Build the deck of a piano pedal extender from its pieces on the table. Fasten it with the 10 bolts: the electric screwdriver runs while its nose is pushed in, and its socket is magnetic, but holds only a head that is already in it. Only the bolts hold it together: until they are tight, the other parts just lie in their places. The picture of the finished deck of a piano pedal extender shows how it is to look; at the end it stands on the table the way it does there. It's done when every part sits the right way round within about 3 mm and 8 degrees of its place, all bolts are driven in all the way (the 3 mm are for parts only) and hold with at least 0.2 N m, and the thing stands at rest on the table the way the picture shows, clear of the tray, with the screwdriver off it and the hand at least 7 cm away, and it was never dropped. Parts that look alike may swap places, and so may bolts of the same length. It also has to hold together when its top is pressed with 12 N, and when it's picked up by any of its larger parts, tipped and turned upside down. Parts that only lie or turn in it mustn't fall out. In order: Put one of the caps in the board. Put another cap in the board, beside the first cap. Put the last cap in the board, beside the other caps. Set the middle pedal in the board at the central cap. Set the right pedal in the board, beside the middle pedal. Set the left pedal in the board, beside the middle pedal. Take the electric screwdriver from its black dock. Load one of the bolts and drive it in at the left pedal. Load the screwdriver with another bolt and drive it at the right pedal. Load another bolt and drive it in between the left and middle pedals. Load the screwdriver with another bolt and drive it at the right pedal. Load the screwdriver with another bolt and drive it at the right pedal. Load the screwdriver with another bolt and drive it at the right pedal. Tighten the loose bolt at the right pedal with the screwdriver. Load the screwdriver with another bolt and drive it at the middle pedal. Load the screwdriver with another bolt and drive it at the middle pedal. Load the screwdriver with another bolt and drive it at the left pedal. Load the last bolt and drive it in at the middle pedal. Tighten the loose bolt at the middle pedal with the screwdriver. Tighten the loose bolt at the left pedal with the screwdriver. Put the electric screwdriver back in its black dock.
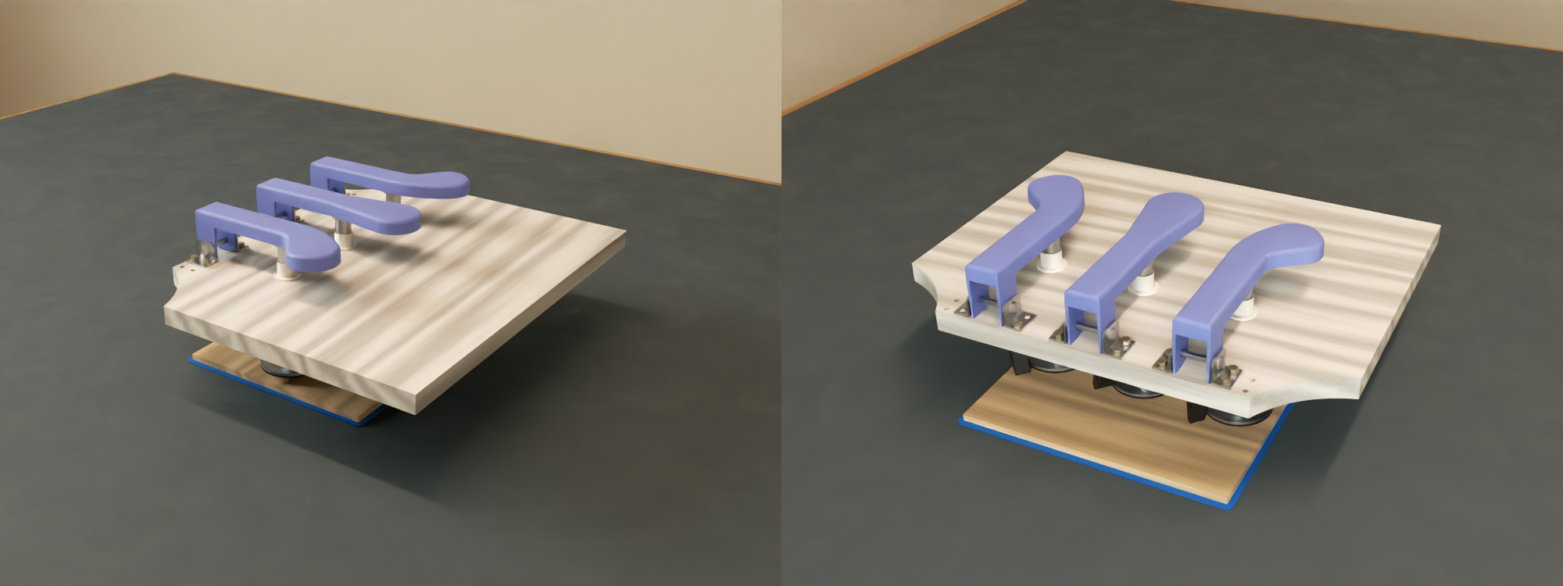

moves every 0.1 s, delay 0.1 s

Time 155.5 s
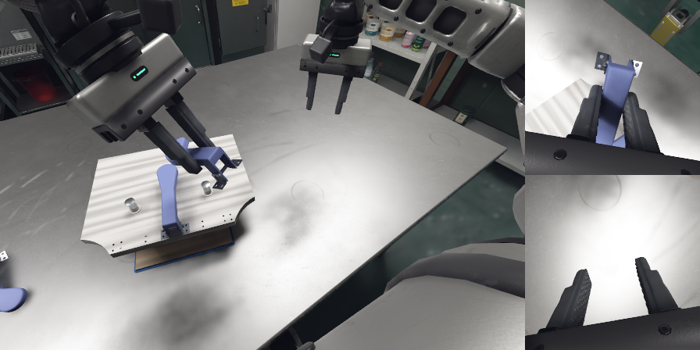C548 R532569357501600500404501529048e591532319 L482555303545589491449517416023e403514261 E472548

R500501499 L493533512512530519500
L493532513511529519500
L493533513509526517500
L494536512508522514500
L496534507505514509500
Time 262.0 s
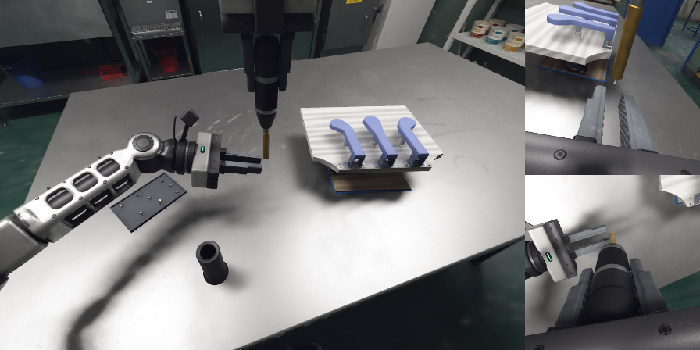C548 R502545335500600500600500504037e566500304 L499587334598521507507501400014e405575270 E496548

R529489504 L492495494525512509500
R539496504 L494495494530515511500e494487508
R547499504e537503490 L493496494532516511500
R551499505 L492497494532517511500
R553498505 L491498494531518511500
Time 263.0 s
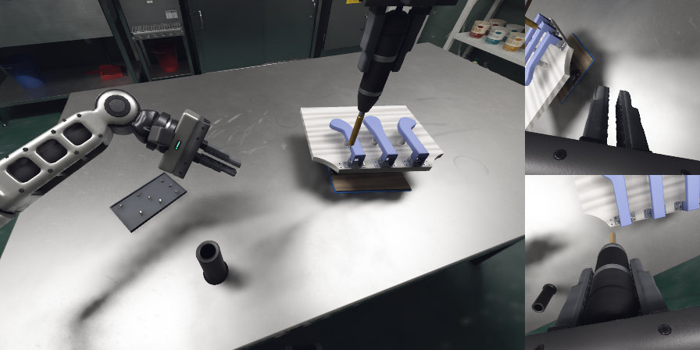C548 R547540339500600500600500504037e598503292 L488584329583555493447575461009e400565275 E496548

R554498504e522506482 L483507498527524510500
R551499504 L481507498527525510500
R544502505 L479508498525527510500
R535506504 L478509500524528510500
R522517503 L477510501522528510500
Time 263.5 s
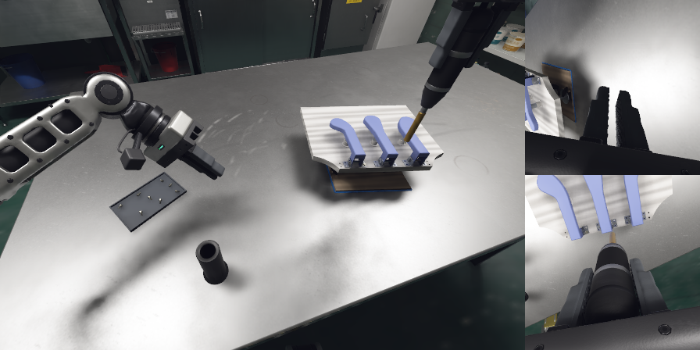C548 R575540342500600499600500504037e610508283 L478588328567574491431567527009e398561276 E496548

R510526501 L475511501521529510500e495490500
R502527500 L474512501520530510500
R499522499 L474512501520531510500
R499512500 L473513501518531511500
R500504500 L473515502516532511500
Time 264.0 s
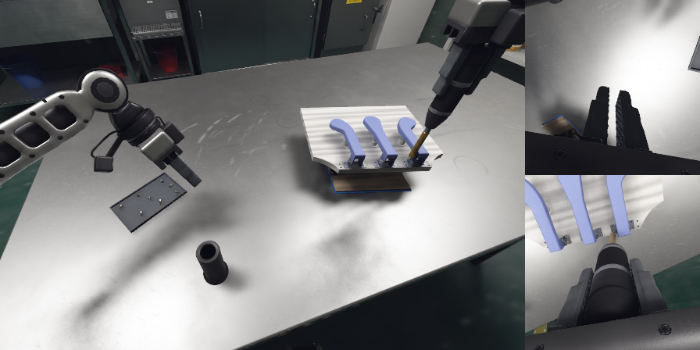C548 R581552342500600499600500504037e614513281 L465594328547588491452534581009e396557276 E496548

L472515503515533511500
L471515503513533512500
L470516502512534512500
L469517502510534512500
L469518502508534512500
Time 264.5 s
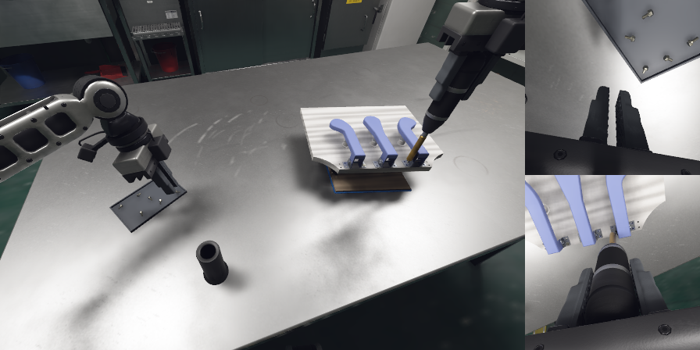C548 R581554342500600499600500504037e614514280 L450602329523597494505505600009e394555275 E496548

L470517503507532512500
L476514502505525510500
L484509501503517507500e496495498
L492504500502509504500
L497501500501504501500
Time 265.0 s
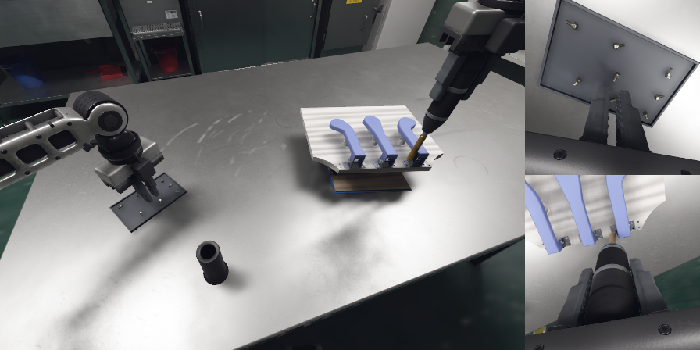C548 R581554342500600499600500504037e614514281 L436610330502600498552500585009e392553274 E496548

hold
hold
hold
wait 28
L500502500
R500501500 L501506501
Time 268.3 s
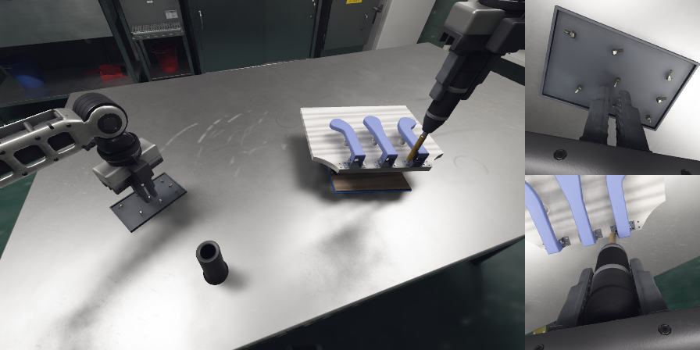C548 R581554342500600499600500504037e614514281 L435610330501600499555500584009e391553273 E496548

R501502500 L501510502
R501503500 L500509501
R501503500 L499506500
R501502499 L499504500
L500503500
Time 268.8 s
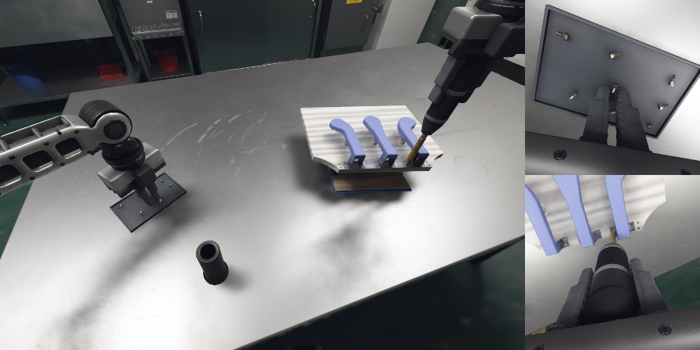C548 R581555342500600499600500504037e614515280 L435614331501600499555500584009e392554273 E496548

R500500500
hold
R500501500
R500501500
hold
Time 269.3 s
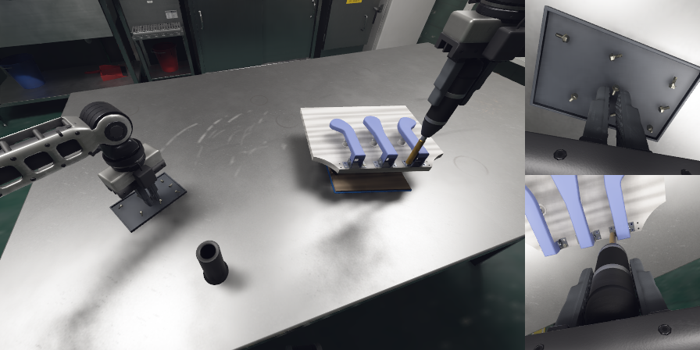C548 R581556342500600499600500504037e614515280 L435615331501600499555500584009e392554273 E496548

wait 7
L500501500
hold
R499499500
hold
R499500500
R500501500 L500501500500500500491
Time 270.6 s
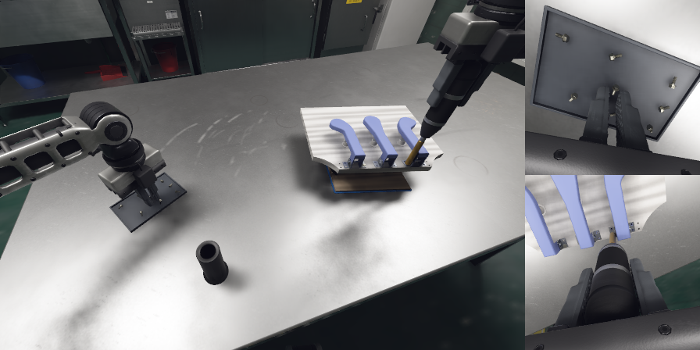C548 R581557342500600499600500504037e614515280 L435615331501600499555500584009e392554274 E496548

hold
hold
hold
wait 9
R500501501
R500502501
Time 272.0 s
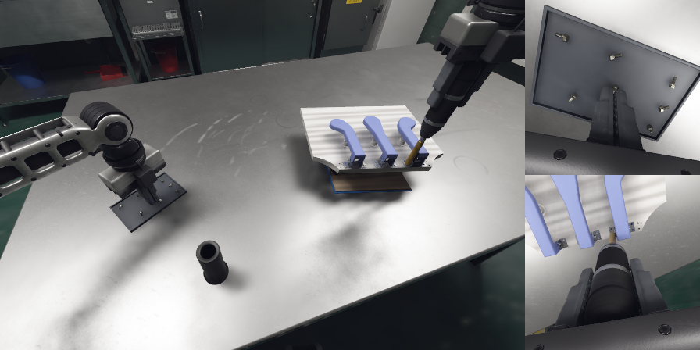C548 R581557342500600499600500504037e615515280 L435615331501600499555500584001e392554274 E496548

R500503500
R500504501
hold
R499503501
hold
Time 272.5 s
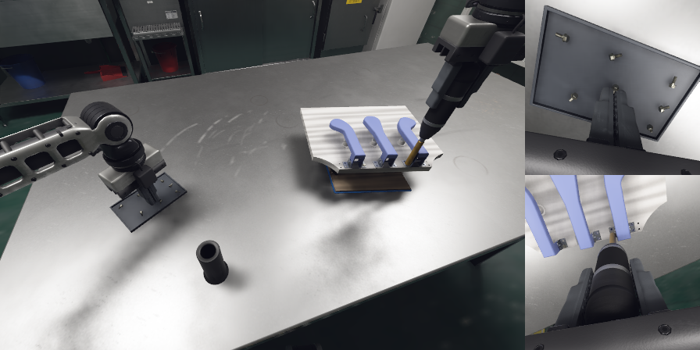C548 R581557343500600499600500504037e614516281 L435615331501600499555500584001e392554274 E496548

R500502500
hold
R501502500
hold
hold
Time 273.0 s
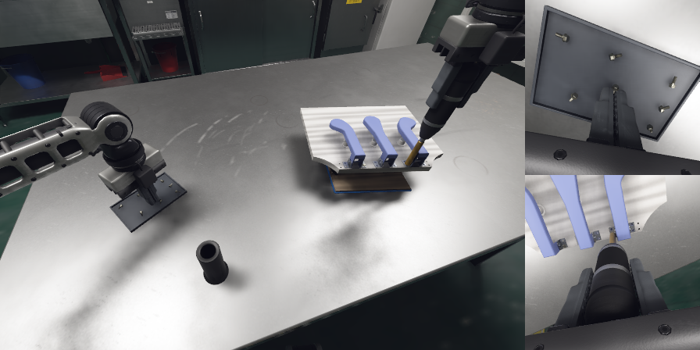C548 R581557342500600499600500504037e615516280 L435615331501600499555500584001e392554274 E496548

hold
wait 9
R499502501
Re500497499
R500503501
hold
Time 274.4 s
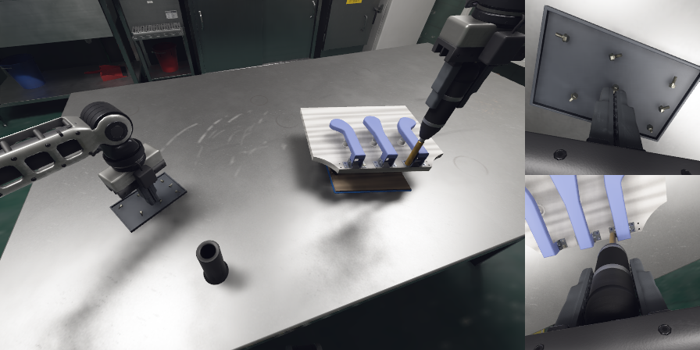C548 R581557343501600499600499504037e614515280 L435615331501600499555500584001e392554274 E496548

R499503500
hold
R500502500
R501503500
R501503501
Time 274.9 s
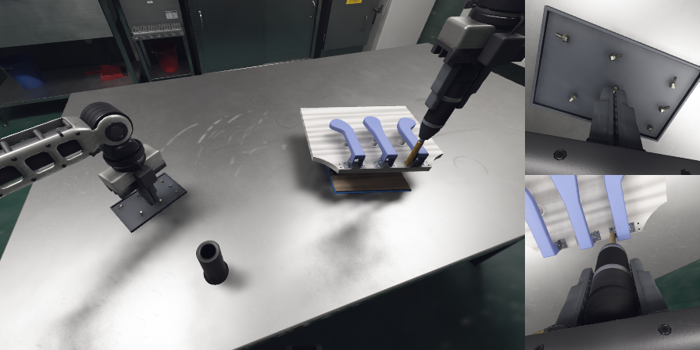C548 R581558342501600499600499504037e615515280 L435615331501600499555500584001e392554274 E496548

hold
hold
hold
R500502500
hold
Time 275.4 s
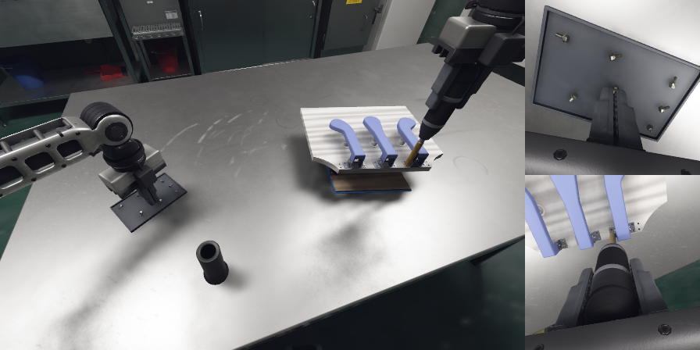C548 R581558343500600499600500504037e615515280 L435615331501600499555500584001e392554274 E496548

hold
hold
hold
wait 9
R499501500501500499500 L501497500
R495500497502500496500 L501490500500499499500
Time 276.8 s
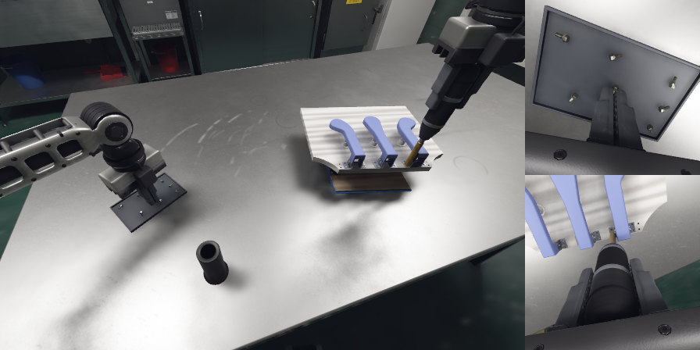C548 R581558342500600499600500504037e615515280 L435615331501600499555500584001e392554274 E496548

R491499494505500493500 L504485501499494498500
R485500491508500488500 L508487501498486496500
R481501489509500485500 L513492502498478493500
R479502488510500484500 L518495501497472490500
R482503488509500486500 L521495501496468489500
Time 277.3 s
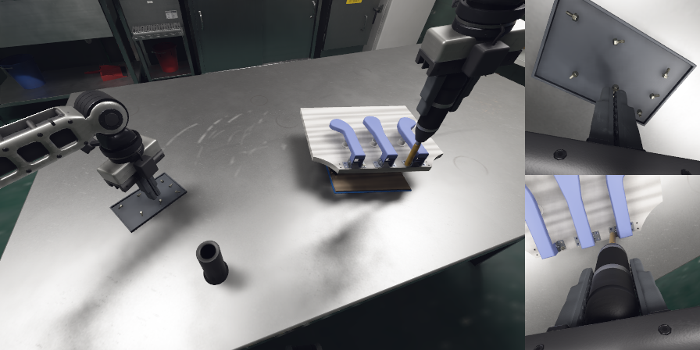C548 R575558339517598510598483504037e614513280 L439609331508600498538499592001e392554274 E496548

R485502490508500488500 L523494501495467488500
R489498493505500492500 L522493500494467488500
R493488496502500497500 L521493500492467488500
R499479499498500503500e499490497 L521493501490467488500
R505471504495500508500 L522494501489468488500e501504499
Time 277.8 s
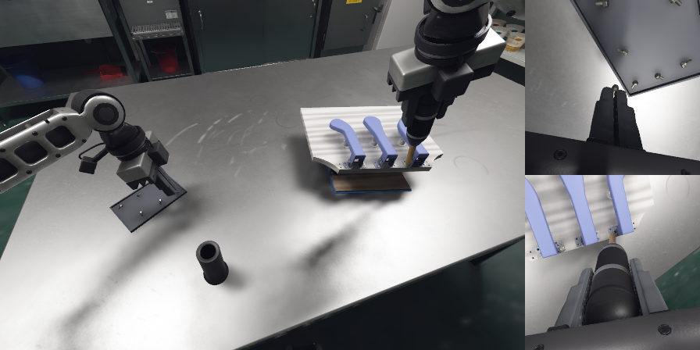C548 R568558334534592521594465501037e610511284 L450606332529596499479507598001e393558273 E496548

R507467506493500512500 L522494500488468488500
R504465507492500513500 L522493500486469488500
R495470506493500511500 L522493501484470488500
R479482504495500507500 L521493502483470487500
R464492502497500504500 L520492501483471487500
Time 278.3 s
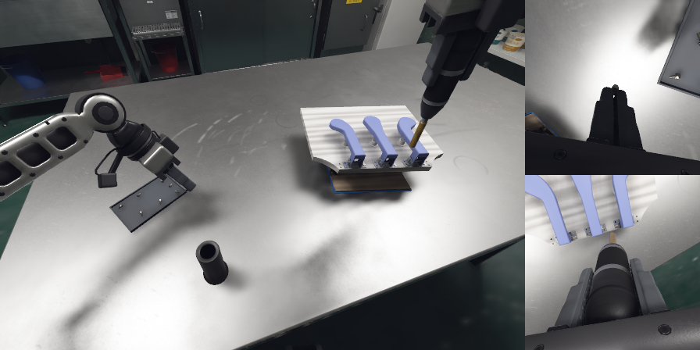C548 R569542337515598509599484503037e610507282 L462602332550587500435537566001e394561272 E496548

R453497501498500503500e476490518 L520493500481472488500
R448500500499500503500 L520493500480473488500
R446501500499500503500 L521493501479474487500
R445502500498500503500 L521492501478475487500
R445502500498500503500e465493519 L520493500476476487500
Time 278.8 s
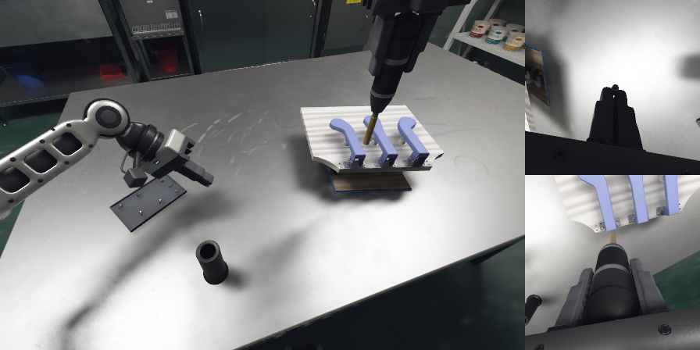C548 R545540338509599505599491504037e596502292 L473598333568573502427567509001e396565271 E496548

R446502500499500503500 L520492500475477487500
R447501500499500503500 L520492500474479486500
R448501500498500503500 L520492500474480486500e504507500
R449500500498500503500e460497510 L520492501473481487500
R456499499499500503500 L520491501472482487500
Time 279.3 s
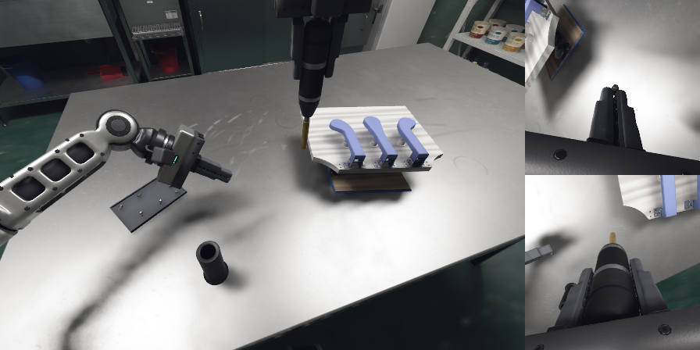C548 R517542338504600501600496504037e576501302 L484595333583556503453572449001e400570271 E496548

R468499499500500502500 L520492501471483487500
R481500499 L520493501470485487500
R492500500 L521492502470487486500
L520491502470488486500
L518492501471489487500
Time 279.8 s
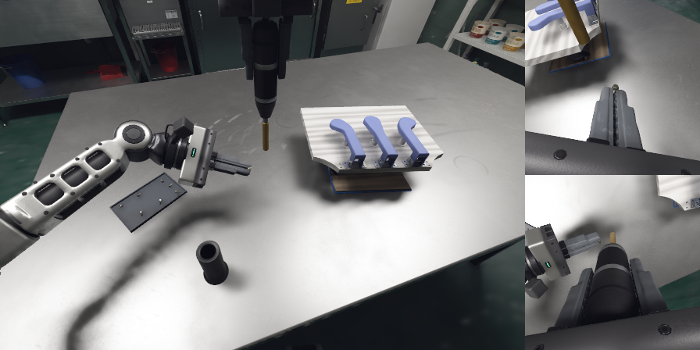C548 R502542337501600500600499504037e564500304 L495590334593536504489540409001e404574271 E496548

L515493501475491489500
L511495501481493492500
L507496501488496495500
L503498500495498498500
hold
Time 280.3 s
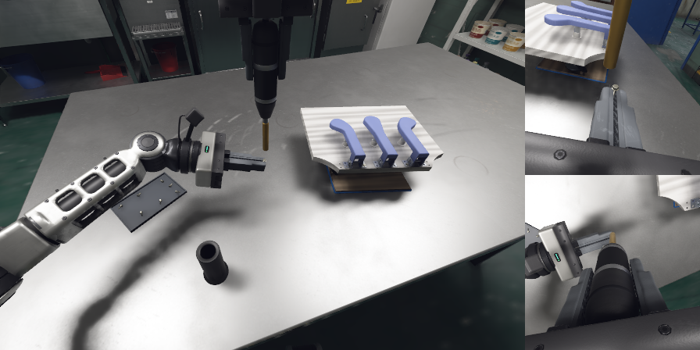C548 R502542337501600500600499504037e564500304 L502587335598521507507501400001e408578271 E496548

R500498499
hold
hold
hold
hold
R500499500
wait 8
R500502496
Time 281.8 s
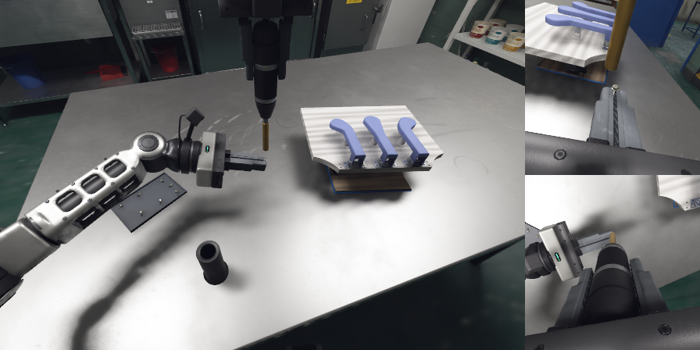C548 R502542337501600500600499504037e564500304 L502587335598521507507500400001e408578271 E496548

R500507492
R500508493
R500506497
R500504500
R500503500
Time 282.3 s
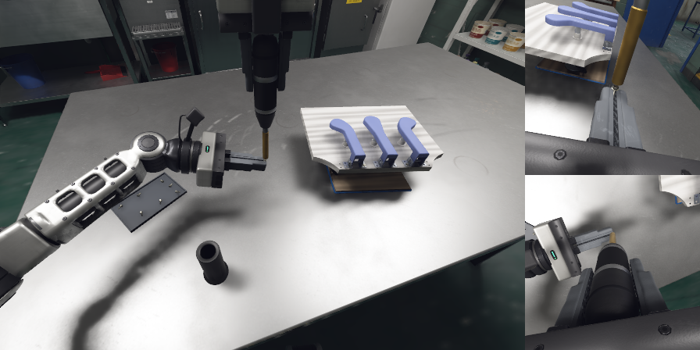C548 R502546335501600500600499504037e566501304 L502587335598521507507500400001e408578271 E496548

R500503500
R499505500
R499506500
R500507500 L500497500
R500506500
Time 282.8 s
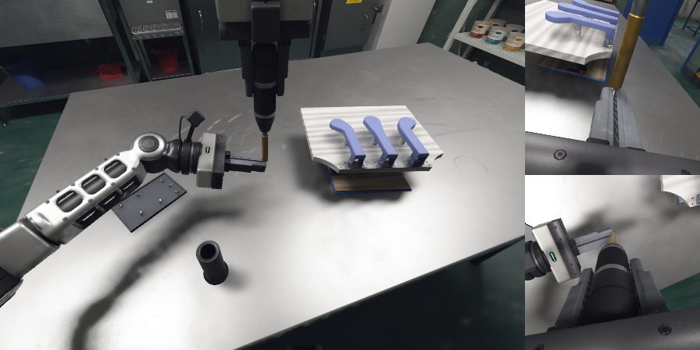C548 R501548335501600500600499504037e566503305 L502588335597522507507499400001e408578271 E496548

R501505500
R501504500500500500500
hold
R500500500
R500496500e500495498
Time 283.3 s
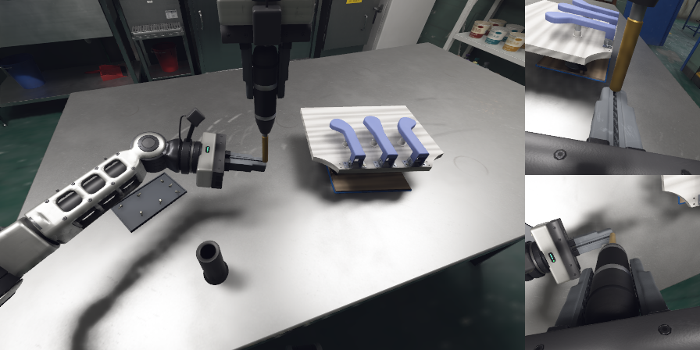C548 R502549335501600500600499504037e566503305 L502587335597522507507500400002e408578271 E496548

R500496500
hold
hold
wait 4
L500499500500500499500
hold
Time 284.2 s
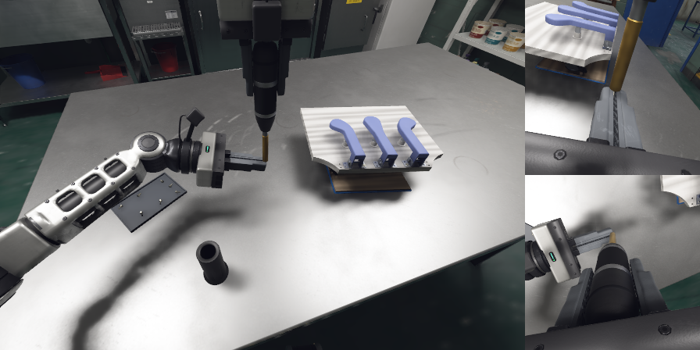C548 R502548335501600500600499504037e566502305 L502587335597521507507500400001e408578271 E496548

hold
hold
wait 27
L500500499500500500514
hold
hold
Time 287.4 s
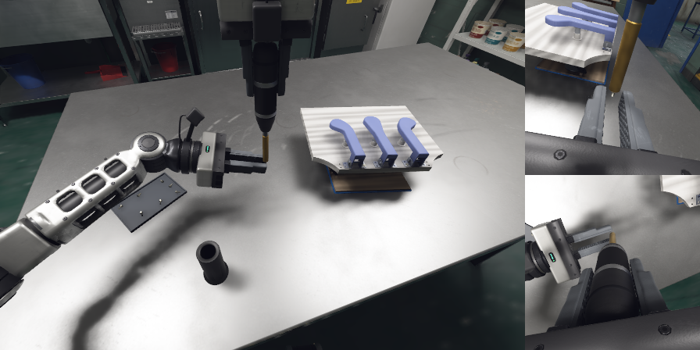C548 R502548335501600500600499504037e566502305 L502587335598521507507500400015e408578271 E496548

hold
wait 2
R500496499 L498500500
R500489499 L491500499
R502483499 L481502499502500503495
R509480500 L469507502505502512500
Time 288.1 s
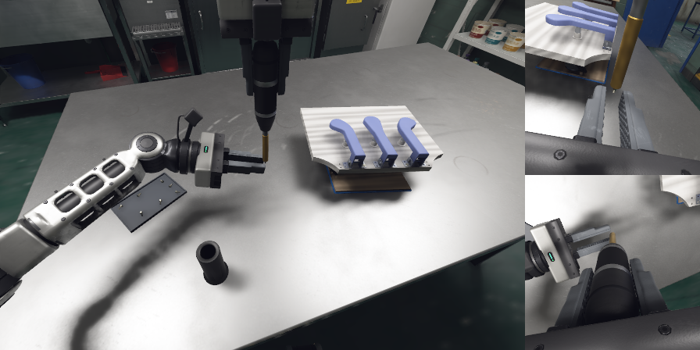C548 R502546335501600500600499504037e566502304 L500587334598521507507499400015e407578270 E496548

R518483502 L461512506508504520500
R529490503 L456517510510505527500
R538497503 L454521511511507531500
R545499504e536503490 L452521512510508532500
R549500505 L452521512509510532500
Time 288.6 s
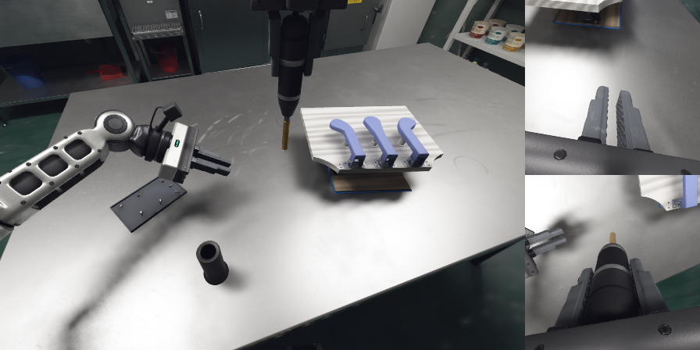C548 R513540336501600500600499504037e575500302 L480594338584555506497515401010e398567272 E496548

R550499505 L453520510509511532500e496474514
R551499505 L453519509507512532500
R551498506e531505484 L451518510505513532500
R549498506 L451517510504514531500
R548499506 L453516509502514530500
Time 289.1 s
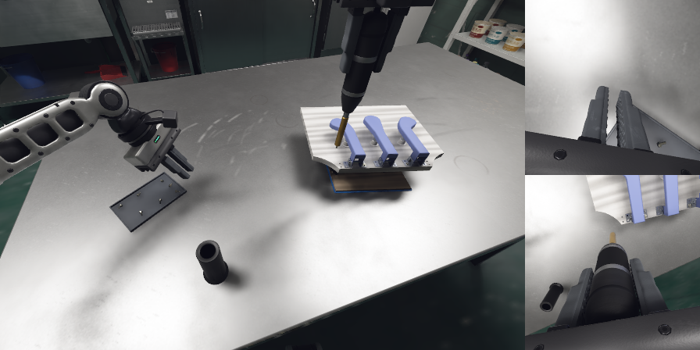C548 R540540339501600500600499504037e594503295 L454604343540591503466518408010e397554279 E496548

R545501505 L458514508501513526500
R538504504 L469509506500510520500
R528510502e515506489 L480506504500506513500
R515519501 L491502502500503506500
R506525501 L497501500500501502500
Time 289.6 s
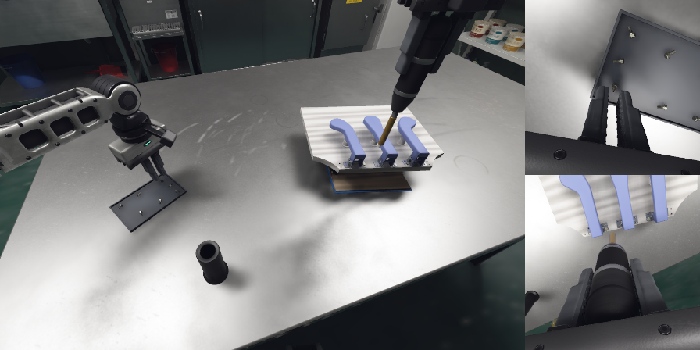C548 R562543341501600499600500504037e605508288 L435610347500600501444501417010e400550284 E496548

R502524501
R501517501
R500507500
hold
hold
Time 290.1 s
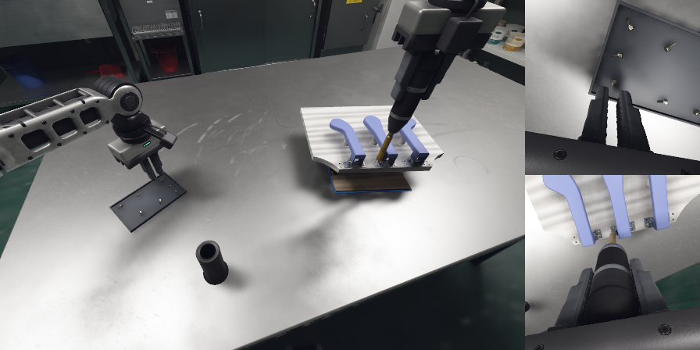C548 R563553342501600499600499504037e608512287 L434611347498600501443500418010e400549284 E496548

hold
hold
hold
hold
hold
R500499500
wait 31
L501501500
R501500499 L503504499
R502502498 L504508498500501500500
R501504498 L503509498
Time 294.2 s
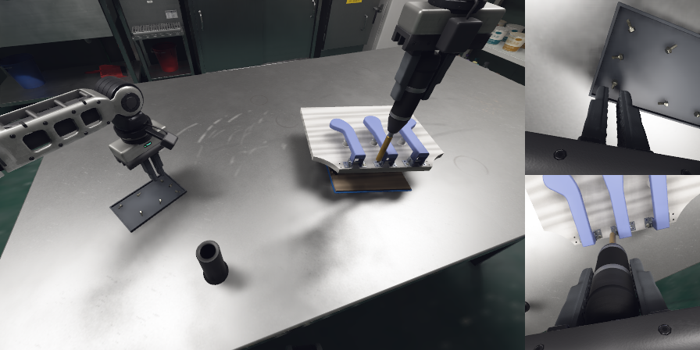C548 R564553342501600499600499504037e608512287 L435611347499600501443500418010e401550284 E496548

R500503499 L501508499
R500501500
R501500500 L500501500500500500489
R501500500
R500500500
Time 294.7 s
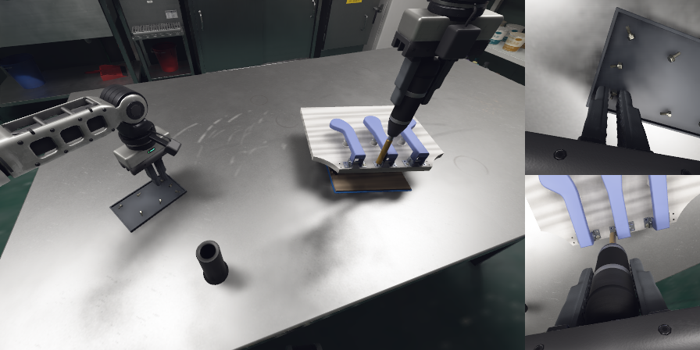C548 R564555341501600499600499504037e608513286 L436615347499600500442500418006e401551284 E496548

R500500500
R500500500
R499500500 L501499499
L502498498
R499499500 L502499498
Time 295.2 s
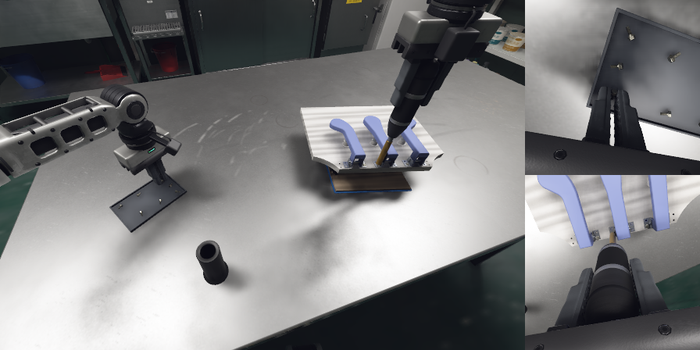C548 R564556342501600499600499504037e609513286 L436614347499600500442500418006e401551284 E496548

L502501498
R500499500
L501501499500500500515
L500500499500500500506
hold
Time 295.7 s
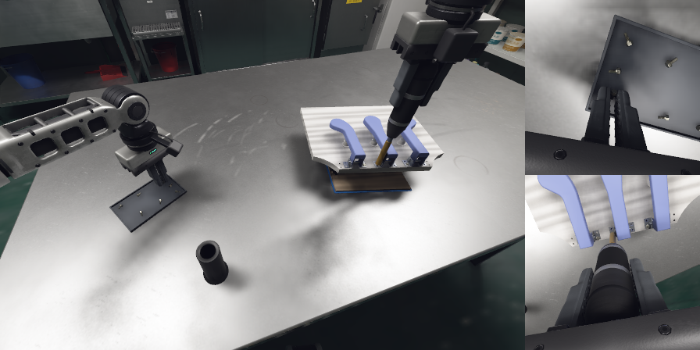C548 R564556342501600499600499504037e608513287 L437614346498600500442499418019e401551283 E496548

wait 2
L500500500
hold
L498499502
L496498503
hold
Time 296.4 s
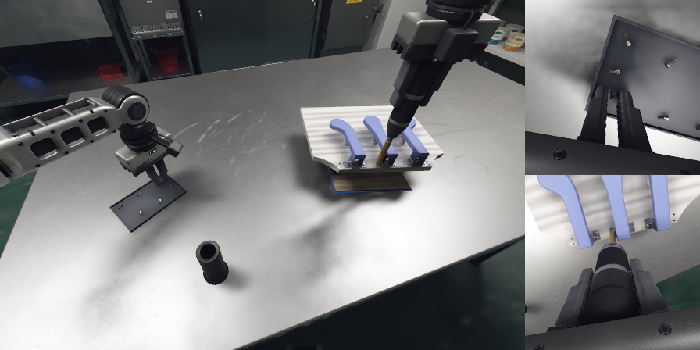C548 R564556342501600499600499504037e608513287 L436614346498600500442499418012e401551283 E496548

hold
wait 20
R499501499 L499500501500501500500
R499502499 L499501501500502500500
L500501501500503500500
hold
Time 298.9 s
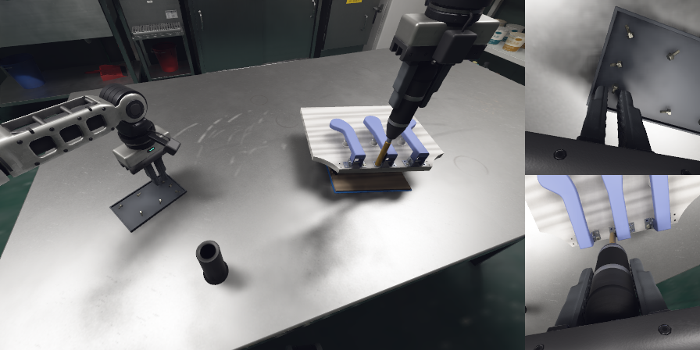C548 R564557341501600500600499504037e609514287 L435614347499600500441500419012e401551284 E496548

L501502500500502500500
L500502500500502500500
L500501500
hold
hold
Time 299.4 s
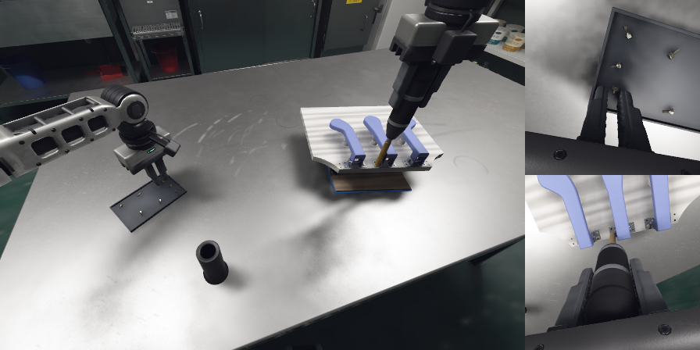C548 R564557342501600500600499504037e609514287 L436615347499600501438500421012e402551284 E496548

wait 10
R500502500
R500503500 L500501500500500500488
R500503500
R500503501
hold
hold
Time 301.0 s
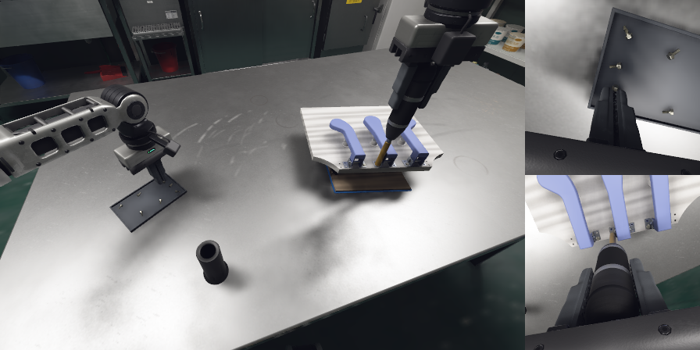C548 R564557342501600499600499504037e609514287 L436615347499600501438500421001e402551284 E496548

R500502500
R500502499
hold
R501502500
hold
